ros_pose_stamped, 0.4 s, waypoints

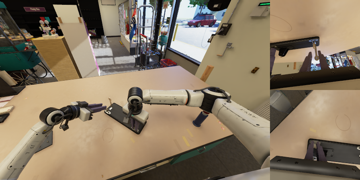R 420 -90 45, 0 0 -100, 74 67 0, 12. L 578 91 105, 55 -59 -59, 73 68 0, 28. Base. Head -14 40. Camera 153 -21 565, 75 -19 -64, -25 -97 0
right_pose: {position: {x: 0.4196, y: -0.0899, z: 0.0452}, orientation: {x: 0.408, y: 0.913, z: 0.001, w: 0.000}}
right_gripper: {position: 0.0116}
left_pose: {position: {x: 0.5779, y: 0.0906, z: 0.1053}, orientation: {x: 0.356, y: 0.817, z: -0.183, w: 0.416}}
left_gripper: {position: 0.0276}
base: {forward: 0.0000, left: 0.0000, turn_left: 0.000}
head: {pan: -0.250, tilt: 0.692}

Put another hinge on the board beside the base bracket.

right_pose: {position: {x: 0.4193, y: -0.0907, z: 0.0413}, orientation: {x: 0.408, y: 0.913, z: 0.001, w: 0.001}}
right_gripper: {position: 0.0000}
